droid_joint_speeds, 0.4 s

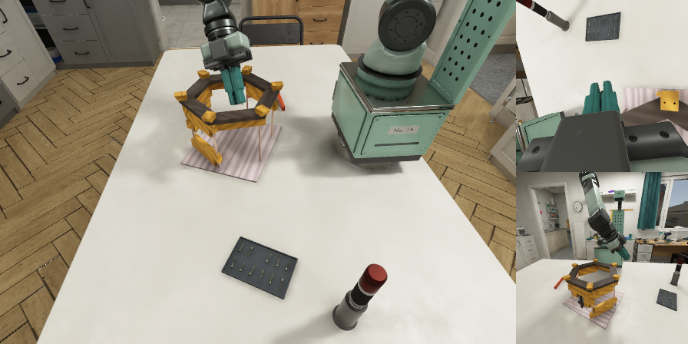R joints 23 34 33 111 25 50 -84, 408 119 275, -18 58 -80, 92 -20 -34, 6. Camera 395 648 584, -4 -70 -72, -100 7 -1

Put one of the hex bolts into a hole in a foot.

[0.83, 0.06, 0.15, 0.08, 0.28, 0.32, -0.84, 1.00]
